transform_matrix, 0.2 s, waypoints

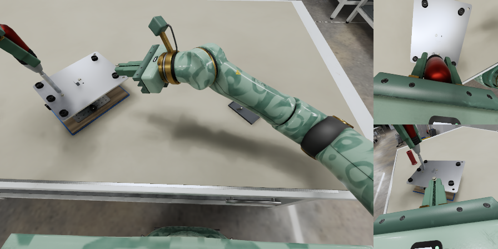R 526 169 156, 24 93 -28, 97 -25 1, 3. L 522 370 195, 20 -20 -96, -70 -71 0, 36. Base. Camera 199 2 454, 51 1 -86, 3 -100 0
right matrix: 0.064 0.968 0.244 0.526 0.268 -0.253 0.930 0.169 0.961 0.006 -0.275 0.156; gripper: 0.003
left matrix: 0.683 -0.703 0.201 0.522 -0.675 -0.711 -0.197 0.370 0.281 -0.001 -0.960 0.195; gripper: 0.036
base: 0.000 0.000 0.000

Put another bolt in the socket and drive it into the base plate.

right matrix: 0.063 0.968 0.245 0.526 0.268 -0.253 0.930 0.169 0.961 0.007 -0.275 0.157; gripper: 0.000
left matrix: 0.683 -0.703 0.199 0.521 -0.676 -0.711 -0.195 0.370 0.279 -0.001 -0.960 0.197; gripper: 0.000
